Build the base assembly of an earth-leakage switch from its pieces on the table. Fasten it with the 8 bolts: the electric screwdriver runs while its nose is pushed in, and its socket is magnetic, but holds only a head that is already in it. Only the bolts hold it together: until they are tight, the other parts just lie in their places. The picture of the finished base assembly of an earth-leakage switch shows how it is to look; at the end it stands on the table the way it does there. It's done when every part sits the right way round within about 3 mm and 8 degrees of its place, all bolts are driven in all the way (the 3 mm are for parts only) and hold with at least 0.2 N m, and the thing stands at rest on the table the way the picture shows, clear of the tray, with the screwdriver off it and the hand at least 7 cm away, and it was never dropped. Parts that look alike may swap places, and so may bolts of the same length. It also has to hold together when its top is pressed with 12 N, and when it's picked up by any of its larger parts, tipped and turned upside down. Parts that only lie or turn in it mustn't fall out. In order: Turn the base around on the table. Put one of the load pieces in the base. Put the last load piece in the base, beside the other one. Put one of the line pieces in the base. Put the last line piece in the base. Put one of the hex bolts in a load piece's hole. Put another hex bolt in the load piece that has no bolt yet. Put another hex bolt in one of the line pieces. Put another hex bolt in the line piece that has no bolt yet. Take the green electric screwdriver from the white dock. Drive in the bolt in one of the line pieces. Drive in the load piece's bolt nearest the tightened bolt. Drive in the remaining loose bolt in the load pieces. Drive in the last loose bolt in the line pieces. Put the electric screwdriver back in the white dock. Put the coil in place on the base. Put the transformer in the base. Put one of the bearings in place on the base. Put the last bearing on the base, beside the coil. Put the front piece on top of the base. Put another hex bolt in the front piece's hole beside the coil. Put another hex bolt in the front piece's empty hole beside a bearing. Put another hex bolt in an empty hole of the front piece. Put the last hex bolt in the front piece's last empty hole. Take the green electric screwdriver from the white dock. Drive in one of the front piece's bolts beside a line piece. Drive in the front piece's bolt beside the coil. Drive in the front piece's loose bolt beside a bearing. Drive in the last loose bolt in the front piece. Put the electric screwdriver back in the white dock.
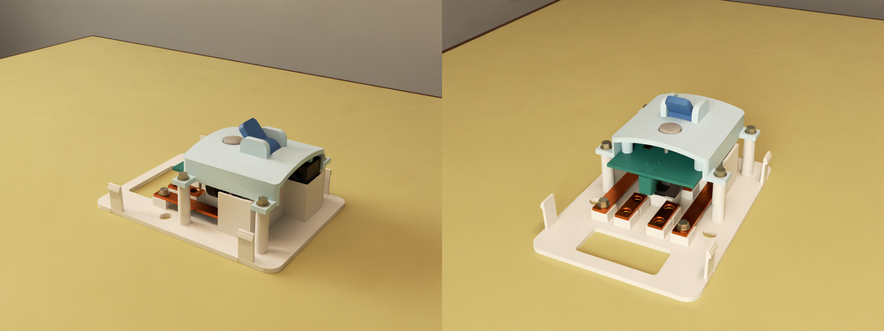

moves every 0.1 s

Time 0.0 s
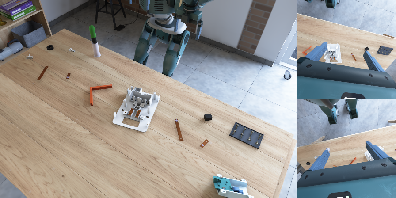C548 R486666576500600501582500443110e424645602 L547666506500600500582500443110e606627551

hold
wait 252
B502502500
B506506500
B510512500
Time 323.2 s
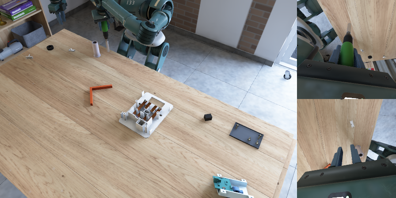C548 R370692576501600500534500594024e352658647 L439685546488595529407500463035e499651485

L534503459500490500500
L534503459500490500500
L534503459499490499500
L534504458499490499500
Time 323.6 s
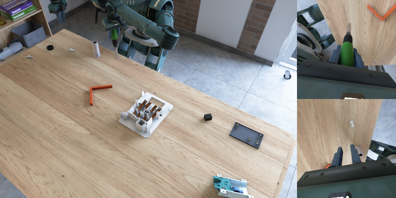C548 R370692576501600500534500594024e352658647 L454686529484595526414500449035e523655481

L534504458500490500500
L534505458500490500500
L533505459500491500500
L533505459499491500500
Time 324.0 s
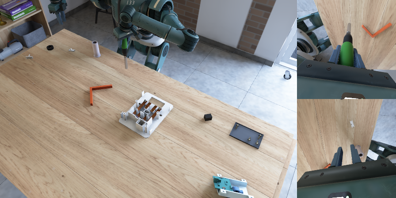C548 R370692576501600500534500594024e352658647 L468689512480595524422500438035e546661485

L534504458499490500500
L534504458500490500500
L533505458500490500500
L533506458500490500500
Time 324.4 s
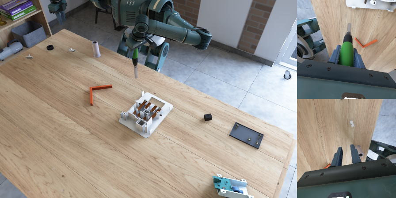C548 R370692576501600500534500594024e352658647 L483691494477595521432499427035e564664493

L534507459500490500500
L534507459500490500500
L533507459501490501500
L532508459501490501500
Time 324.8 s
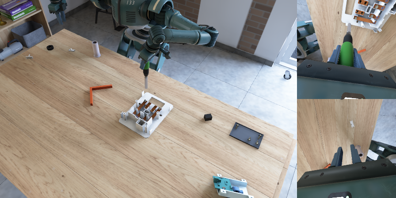C548 R370692576501600500534500594024e352658647 L497694477472594519443500418035e573666501

L532510460500490500500
L532512461500491500500
L528514466500492501500
L522515472500493501500
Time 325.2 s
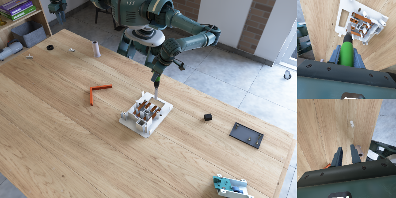C548 R370692576501600500534500594024e352658647 L510700461469594516454500411035e577667505

L515514480500495500500
L510511486500497500500
L505507493
L501504498
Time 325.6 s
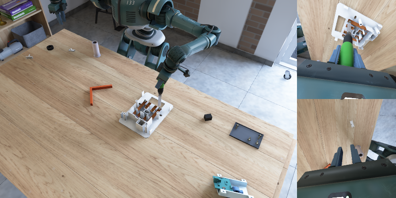C548 R370692576501600500534500594024e352658647 L513705456468594515458500409035e578667506

hold
hold
L500499500
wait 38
L501502500
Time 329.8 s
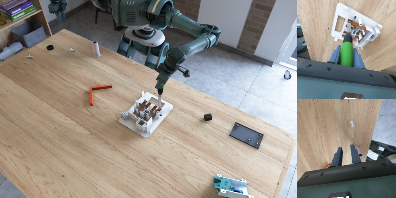C548 R370692576501600500534500594024e352658647 L513705456468594515457500409035e578667506

L501505500
L501509500
L501511500
L501509500
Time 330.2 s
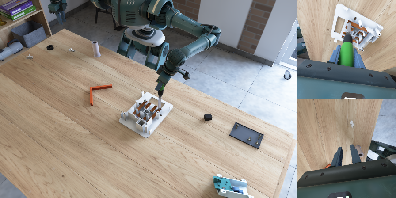C548 R370692576501600500534500594024e352658647 L514709456468594515457500410035e578667506

L501505500
L500503500
L500503500
L500504500
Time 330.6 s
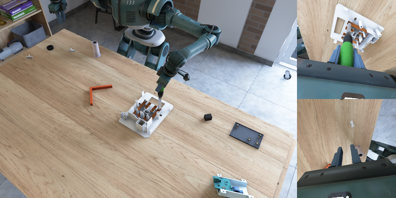C548 R370692577501600500534500594024e352658647 L514710456468594515457500409035e578667506

L500505500
hold
hold
hold
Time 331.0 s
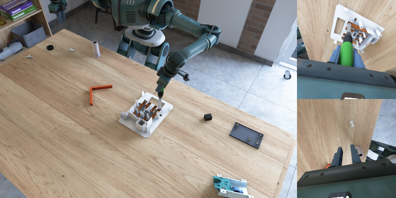C548 R370692577501600500534500594024e352658647 L514711456468594515458500409035e578667506

hold
hold
L500501500500500500500
L500500500
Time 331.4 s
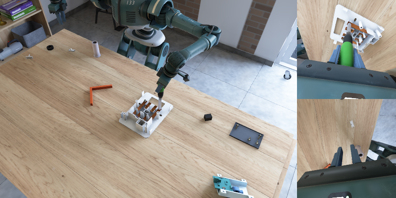C548 R370692576501600500534500594024e352658647 L514711456468594514458500409035e578668507

L500500500
L500501500
L500503500
L500506500
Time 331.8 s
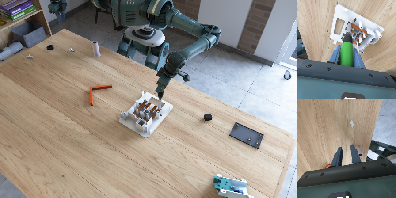C548 R370692577501600500534500594024e352658647 L514712456468594514458500409035e578668506

L500508500
L500507500
L500507500
L500509500
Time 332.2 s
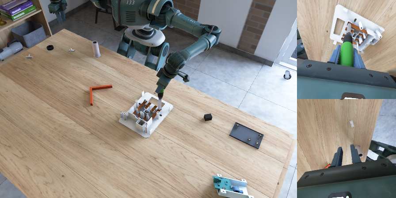C548 R370692577501600500534500594024e352658647 L514712456469594514458500409035e578668506

hold
L500510500
hold
L500510500
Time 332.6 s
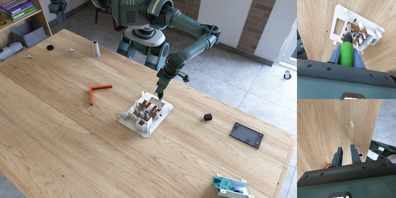C548 R370692577501600500534500594024e352658647 L514713456469594514458500409035e578668506

L500510500
L500510500
L500510500
L500511500
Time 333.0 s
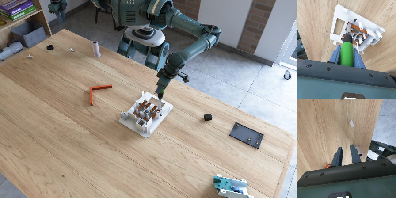C548 R370692577501600500534500594024e352658647 L514713456469594514458500409035e578668506

hold
hold
hold
hold
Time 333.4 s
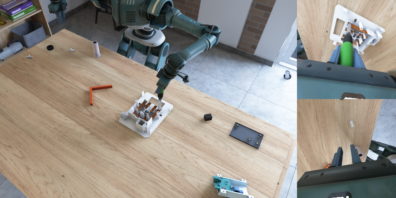C548 R370692577501600500534500594024e352658647 L514713456469594514458500409035e578668506

L500510500
L500511500
hold
hold
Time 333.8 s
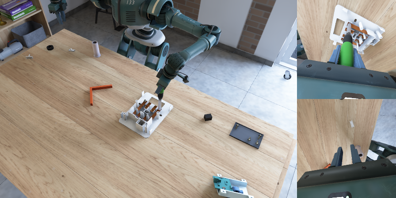C548 R370692577501600500534500594024e352658647 L514714456469594514458500409035e578668506

hold
hold
L500510500
hold
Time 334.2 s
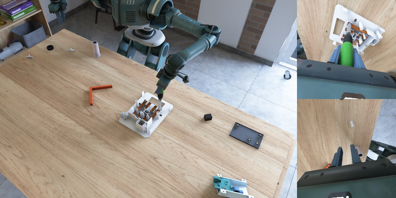C548 R369692577501600500534500594024e352658647 L514714456468594514459500409034e578668507

L501510500
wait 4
L501509500
L501508500
L501505500
L501502500
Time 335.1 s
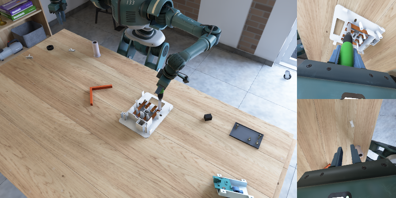C548 R370692577501600500534500594024e352658647 L514714456468594515458500409034e578668507

L500497500
L500492500
L499486499
L498475498
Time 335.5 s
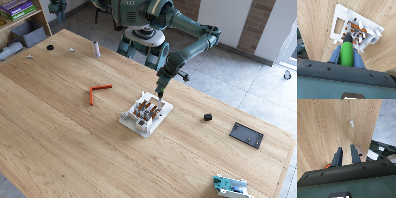C548 R370692576501600500534500594024e352658647 L514709456469594515458500409034e578668506

L493470495
L486470491
L479476486
L473484482500500499500
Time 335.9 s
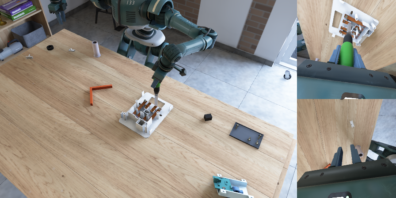C548 R370692576501600500534500594024e352657647 L507698451469594515458500409034e572667500

L472496482
L475507483
L482514487
L488515491
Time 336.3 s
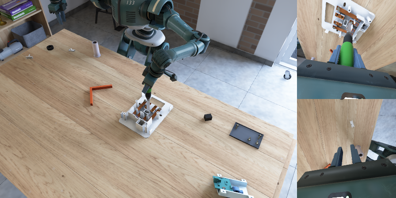C548 R370692576501600500534500594024e352658647 L498702445470594515458501409034e562669492

L494512496
L498508499
L500503500
hold
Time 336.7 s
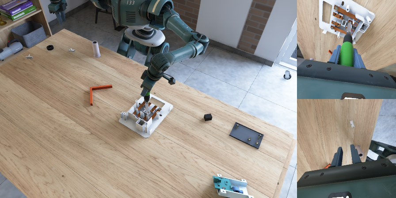C548 R370692576501600500534500594024e352658647 L496705444470594515458501409034e561670492

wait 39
L500500500
L500503500
L500507500
L499510500
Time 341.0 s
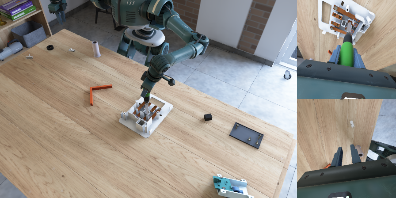C548 R370692576501600500534500594024e352658647 L496707444469594515458501409034e561670492

L499510500
L499508500
L500506500
L500504500
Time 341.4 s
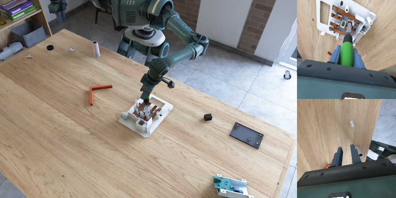C548 R370692576501600500534500594024e352658647 L496711444469594515458500409034e561671492

L501504500
L500502500
hold
L500501500
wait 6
L500503500
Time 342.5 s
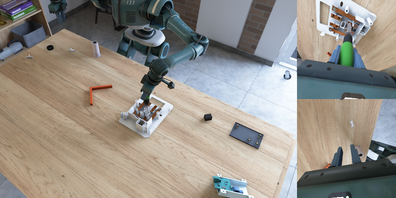C548 R370692577501600500534500594024e352658647 L496711444469594515458500409034e561671492

L500505500
L500507500
L500508500
L500508500
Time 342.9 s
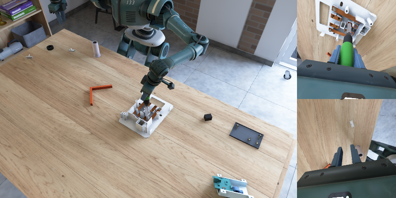C548 R370692577501600500534500594024e352658647 L496712444470594514458500409034e561672492

L500509500
L500510500
L500511500
hold
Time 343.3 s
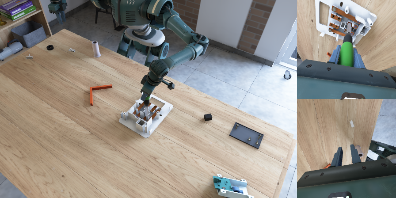C548 R370692577501600500534500594024e352658647 L496712444469594514458500409034e561672492

L500511500
L500511500
L500511500
L500511500
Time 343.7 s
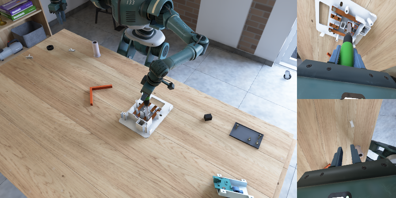C548 R370692577501600500534500594024e352658647 L496713444470594514458500409034e562672492

L500512500
hold
hold
hold
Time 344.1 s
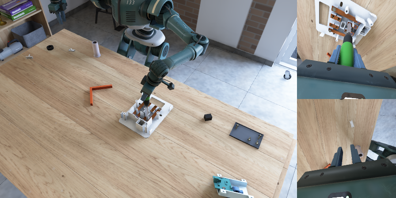C548 R370692577501600500534500594024e352658647 L496713444470594514458500409034e562672492

hold
L500511500
hold
L500511500
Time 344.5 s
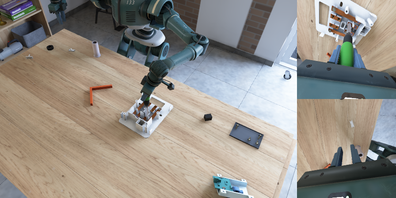C548 R370692577501600500534500594024e352658647 L496713444469594514458500409034e562672492

L500511500
L500511500
L500511500
hold
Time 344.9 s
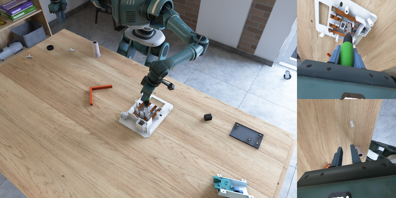C548 R370692577501600500534500594024e352658647 L496714444469594514458500409034e562672492

L499511500
hold
hold
hold
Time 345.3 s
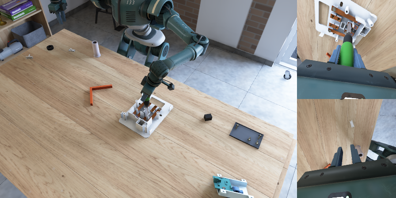C548 R370692577501600500534500594024e352658647 L496714444469594514458500409034e562672492

hold
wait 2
L500510500
L500508500
L500505500
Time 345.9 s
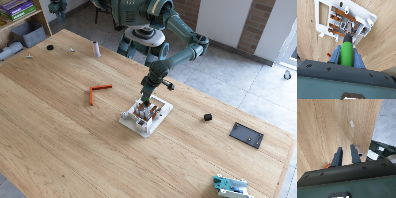C548 R370692577501600500534500594024e352658647 L496714444469594514458500409034e562672492

L500502500
L500496500
L499490500
L499483501
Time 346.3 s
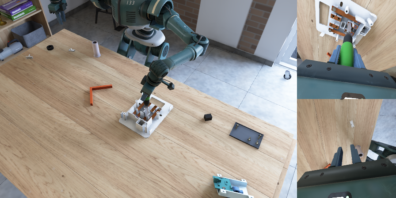C548 R370692576501600500534500594024e352658647 L496713444470594515458501409034e561672492

L497472502
L493471505
L489475508500501500500
L487485510
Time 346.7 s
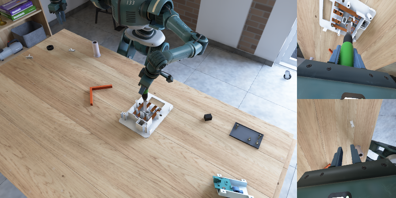C548 R370692576501600500534500594024e352658647 L493702446470594515457501410034e560670491

L486495511
L489506509
L492512506
L497511503
